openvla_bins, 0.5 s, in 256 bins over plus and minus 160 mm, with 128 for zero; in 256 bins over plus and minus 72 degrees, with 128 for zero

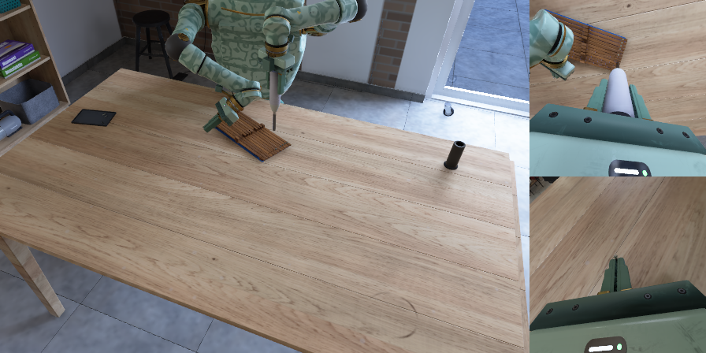R -214 -181 1504, -77 61 19, -31 -61 73, 2. L 34 -286 1298, -1 73 68, 72 48 -50, 36. Base. Camera 948, 1 -73 -68

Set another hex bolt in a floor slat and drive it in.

171 137 117 124 97 111 0 128 128 128 128 128 128 60 128 128 128
